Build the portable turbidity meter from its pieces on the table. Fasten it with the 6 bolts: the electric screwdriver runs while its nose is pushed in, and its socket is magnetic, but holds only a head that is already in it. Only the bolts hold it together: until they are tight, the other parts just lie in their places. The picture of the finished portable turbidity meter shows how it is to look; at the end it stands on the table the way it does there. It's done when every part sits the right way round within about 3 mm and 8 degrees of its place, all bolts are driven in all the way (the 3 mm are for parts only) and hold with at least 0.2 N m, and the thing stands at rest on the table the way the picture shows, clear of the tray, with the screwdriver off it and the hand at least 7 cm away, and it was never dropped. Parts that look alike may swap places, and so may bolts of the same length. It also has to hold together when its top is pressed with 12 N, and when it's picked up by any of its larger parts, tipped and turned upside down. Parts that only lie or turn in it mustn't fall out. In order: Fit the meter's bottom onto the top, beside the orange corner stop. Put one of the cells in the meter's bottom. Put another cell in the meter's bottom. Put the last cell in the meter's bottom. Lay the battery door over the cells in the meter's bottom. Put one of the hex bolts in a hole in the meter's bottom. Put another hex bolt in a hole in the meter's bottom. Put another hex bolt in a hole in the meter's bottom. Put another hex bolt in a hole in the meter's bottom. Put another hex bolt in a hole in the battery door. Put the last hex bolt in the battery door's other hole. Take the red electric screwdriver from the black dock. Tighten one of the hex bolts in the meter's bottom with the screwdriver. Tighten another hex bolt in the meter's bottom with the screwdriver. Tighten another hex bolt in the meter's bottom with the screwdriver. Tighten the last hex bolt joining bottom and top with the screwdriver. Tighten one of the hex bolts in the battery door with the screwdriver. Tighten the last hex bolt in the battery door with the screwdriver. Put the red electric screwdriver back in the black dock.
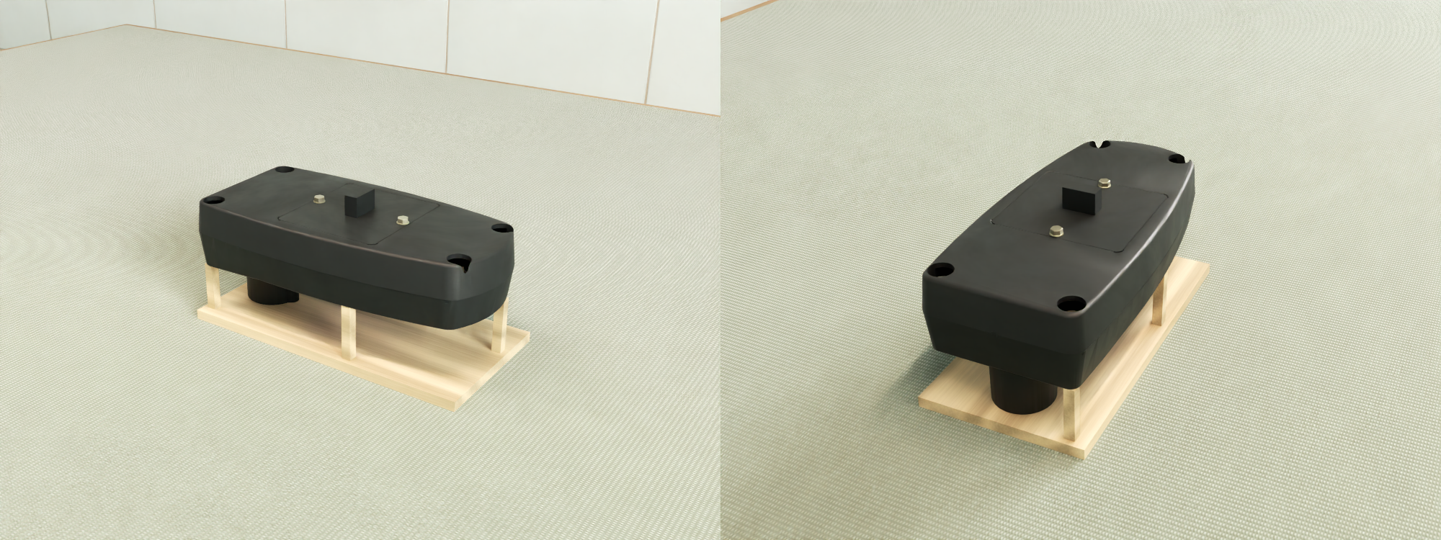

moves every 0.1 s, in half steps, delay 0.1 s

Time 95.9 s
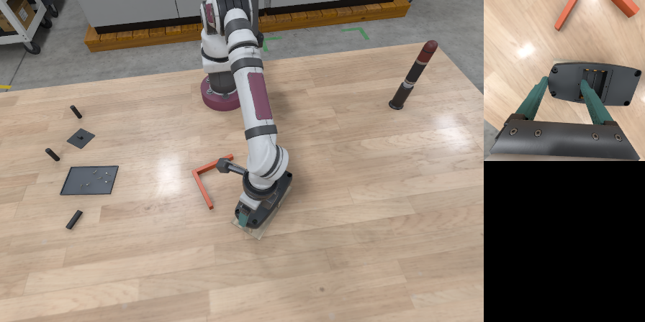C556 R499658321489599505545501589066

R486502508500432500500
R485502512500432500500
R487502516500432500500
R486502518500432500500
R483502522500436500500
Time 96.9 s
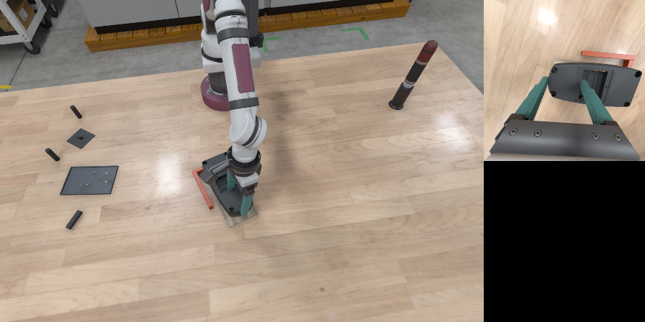C556 R490658329489599493455501589066

R481502505
R484502504
hold
hold
hold
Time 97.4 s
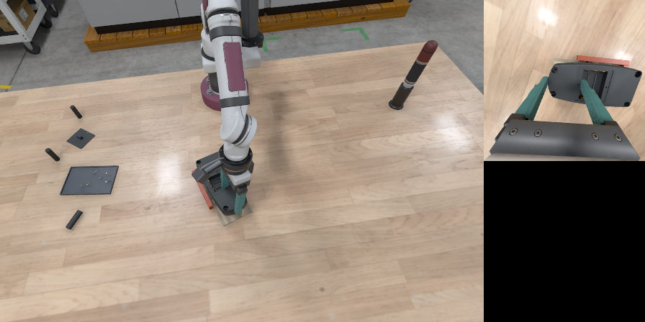C556 R487658329490599493454501589066

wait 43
R499502503503502501514
R499502503503502501509
hold
R499500498500500500500
hold
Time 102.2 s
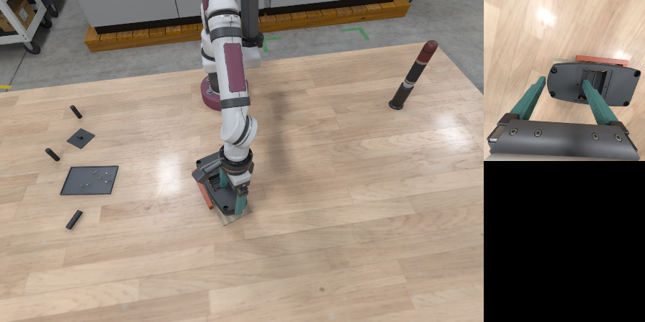C556 R487659330489599494455500589075

R500500500
hold
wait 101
R502490499
R502478499500502500500
R495454493497512497500
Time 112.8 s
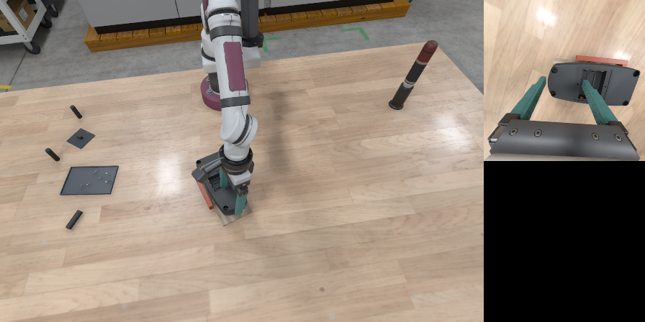C556 R487657330489599494455501589075

R486432482495526493500
R469422471494542490500
R454424464491556488460
R436436463490566487460
R424450465490570487460
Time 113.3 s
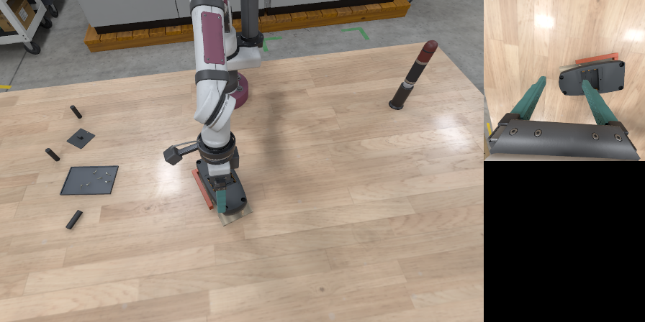C556 R478638322495599490494509599066

R415462469490570485464
R407470472490570485500
R401478476490572487500
R394486481490572487500
R391492485490570487500
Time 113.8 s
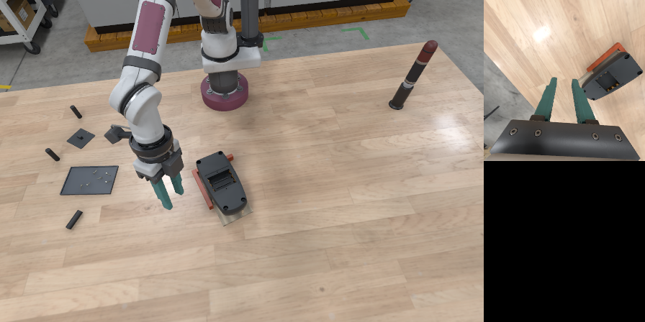C556 R453631315501599483556513582030

R389498490491568488500
R389504496493566488500
R387512503493564488500
R386518510492562490500
R385524515493560492500
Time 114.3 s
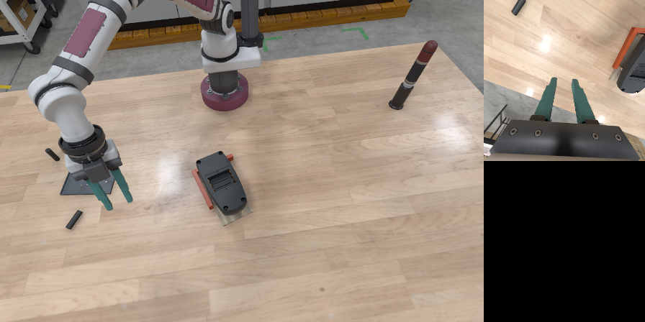C556 R424632315501597476593508536030

R388534520495558491500
R392540525495554493500
R398546529496550495500
R402552534496548495500
R408562540497542497500
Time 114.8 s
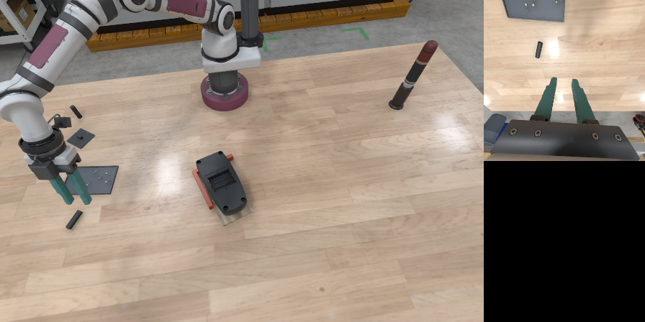C556 R397643322497596472599500489030

R419572545499536498500
R441580540502526499500
R459580533503518501500
R476566522503510503500
R492548512
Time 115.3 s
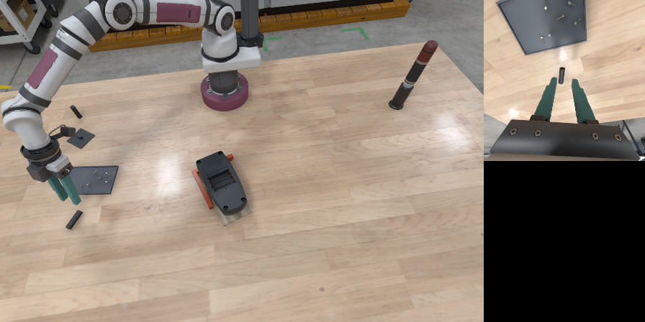C556 R382661331492596474595499467030

R498526505
hold
hold
hold
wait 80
R501506497
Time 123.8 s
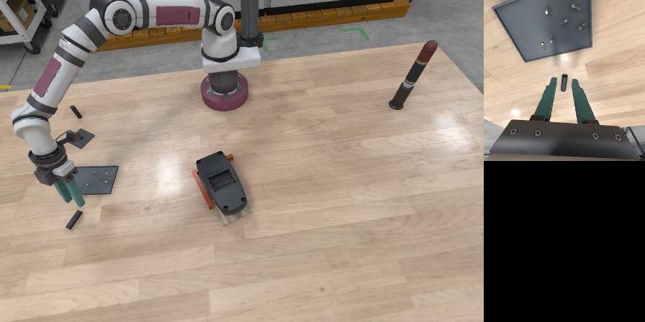C556 R382665331491596475595500468030

R500518496
R499530492
R500540489
R500540489
R499528492
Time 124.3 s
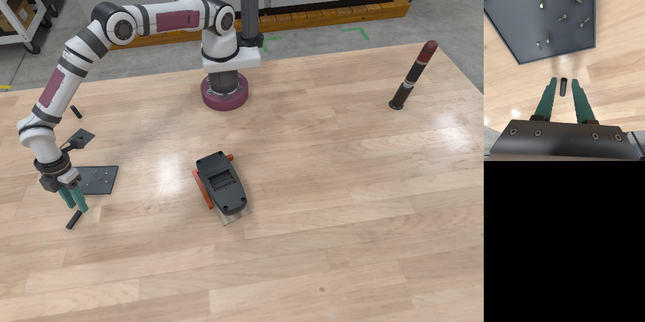C556 R382672329491596475595500467030

R499516496
R499506498
hold
hold
R500500500500500500470
hold
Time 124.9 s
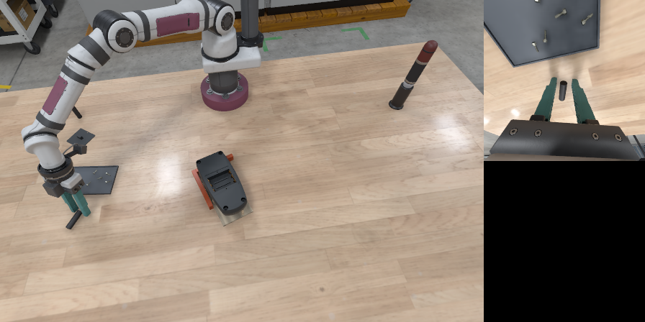C556 R382674329491596475595500467030

hold
hold
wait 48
R500500500500500500516
hold
hold
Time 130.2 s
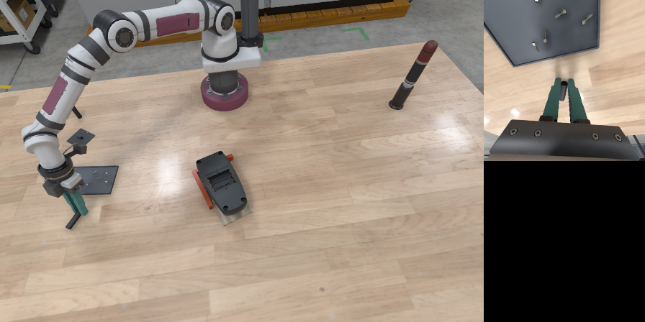C556 R382674329491596475595500467015

hold
hold
R501494502
R500486504
R501472508
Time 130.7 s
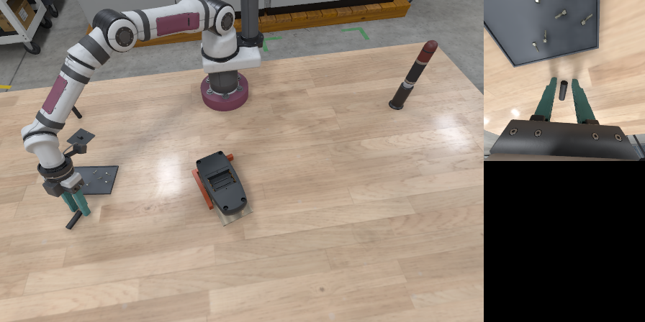C556 R382673329491596475595500467030

R504460509
R505460509
R503468507
R501480504
R501492502
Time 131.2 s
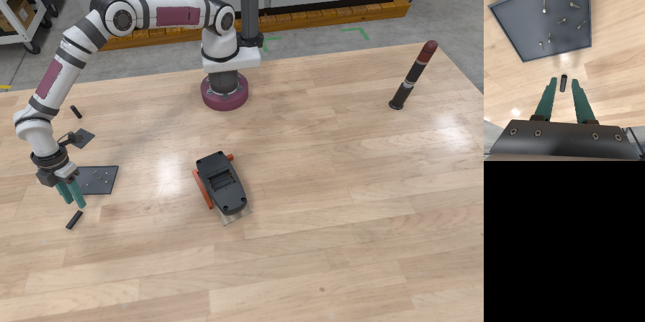C556 R382665331491596474595500467030

hold
hold
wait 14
R500496500
R499488498
R499484496
